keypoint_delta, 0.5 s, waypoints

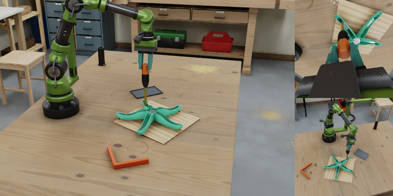R -13 589 1542, -4 99 -15, 97 0 -25, 31. Camera 809, 0 44 90, 100 1 0

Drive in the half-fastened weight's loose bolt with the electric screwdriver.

R499505499511501498491501503
